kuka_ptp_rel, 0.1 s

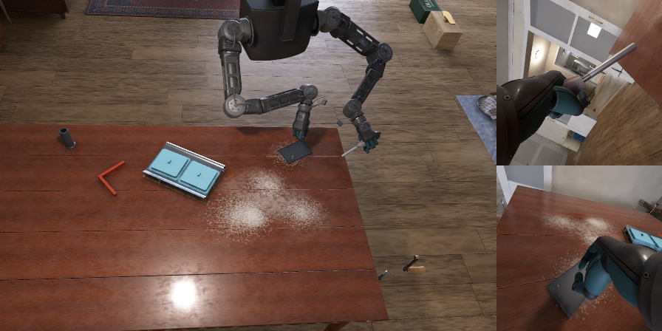R joints 51 15 -84 110 15 -115 135, 436 12 94, 21 18 -96, 63 -77 0, 3, tips 17 34 106, 18 60 108, 6 43 74, -10 40 66. L joints 46 56 -75 109 -19 -58 67, 617 278 121, 58 37 -73, -82 28 -50, 0, tips 36 -61 104, 19 -34 73, 5 -33 72, -9 -30 66. Torso joints 414. Base. Camera 1406 -733 1419, -54 26 -80, 33 94 8

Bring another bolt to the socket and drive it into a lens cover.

R: GRIP(2.4)
SET_base({forward 0.0, left 0.0, turn_left 0.57})
